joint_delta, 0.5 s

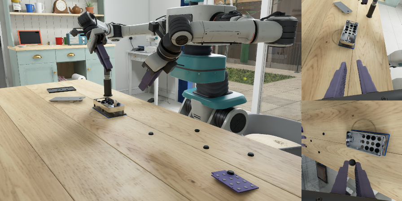R joints 81 36 -72 86 -66 82 -135, 472 -51 938, -19 59 -79, 2 -80 -60, 17. L joints 78 77 -79 98 -50 72 -48, 442 267 920, 6 -72 -70, -89 -36 29, 26. Torso joints 289. Base. Camera 849 1120 1112, -43 -86 -26, -90 45 0

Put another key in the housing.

R544347405416358532485494 L509470473517304518563500 B500500500
